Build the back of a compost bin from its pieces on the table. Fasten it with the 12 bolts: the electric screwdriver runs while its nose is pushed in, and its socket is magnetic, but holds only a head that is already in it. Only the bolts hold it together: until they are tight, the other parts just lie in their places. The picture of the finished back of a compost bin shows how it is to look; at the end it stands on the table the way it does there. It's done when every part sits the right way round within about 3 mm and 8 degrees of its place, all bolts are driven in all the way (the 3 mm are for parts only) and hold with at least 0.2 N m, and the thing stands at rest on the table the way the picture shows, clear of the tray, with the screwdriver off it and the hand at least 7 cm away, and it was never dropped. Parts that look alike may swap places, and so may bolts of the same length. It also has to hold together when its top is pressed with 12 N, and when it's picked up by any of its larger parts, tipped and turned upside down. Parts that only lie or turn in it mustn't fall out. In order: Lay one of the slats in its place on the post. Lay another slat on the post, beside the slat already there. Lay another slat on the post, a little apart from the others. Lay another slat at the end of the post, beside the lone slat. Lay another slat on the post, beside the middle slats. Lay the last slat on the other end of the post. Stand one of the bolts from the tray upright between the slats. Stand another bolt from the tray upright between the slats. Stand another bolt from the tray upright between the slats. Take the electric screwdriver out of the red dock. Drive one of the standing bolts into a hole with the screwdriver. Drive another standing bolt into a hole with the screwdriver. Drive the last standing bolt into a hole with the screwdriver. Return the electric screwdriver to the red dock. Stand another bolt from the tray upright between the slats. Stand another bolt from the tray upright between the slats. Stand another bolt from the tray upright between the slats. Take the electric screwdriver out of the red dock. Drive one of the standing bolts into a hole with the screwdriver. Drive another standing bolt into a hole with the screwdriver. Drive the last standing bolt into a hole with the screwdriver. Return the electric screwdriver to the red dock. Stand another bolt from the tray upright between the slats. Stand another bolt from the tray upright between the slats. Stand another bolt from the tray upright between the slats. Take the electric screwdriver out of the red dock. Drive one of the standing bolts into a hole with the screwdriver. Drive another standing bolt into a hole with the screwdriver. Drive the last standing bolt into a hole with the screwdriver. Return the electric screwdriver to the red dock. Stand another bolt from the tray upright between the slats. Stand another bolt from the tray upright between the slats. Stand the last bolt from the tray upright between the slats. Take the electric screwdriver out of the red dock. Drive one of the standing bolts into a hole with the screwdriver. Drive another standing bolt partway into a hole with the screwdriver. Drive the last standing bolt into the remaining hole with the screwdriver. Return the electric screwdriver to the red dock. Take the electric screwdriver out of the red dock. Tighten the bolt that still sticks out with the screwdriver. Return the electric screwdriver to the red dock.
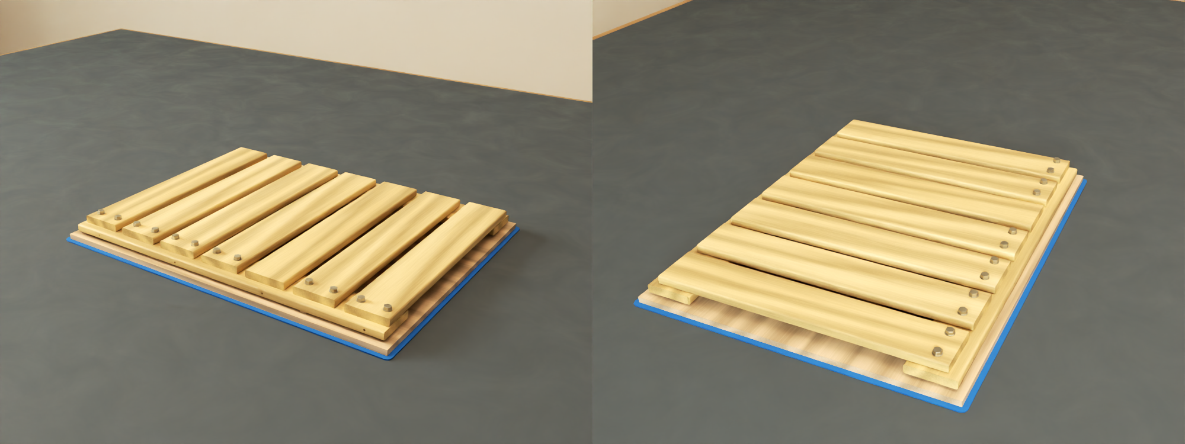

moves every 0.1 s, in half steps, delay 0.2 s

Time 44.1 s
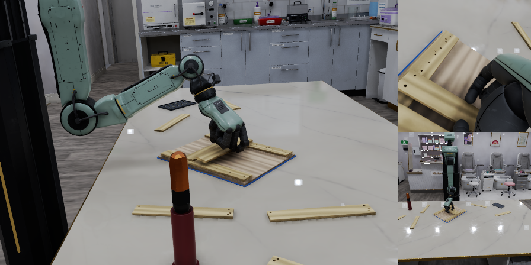C519 R514607528496598519572516433017t523531629i523580630m508554576r486551568e410574522

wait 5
R500500500
hold
hold
hold
hold
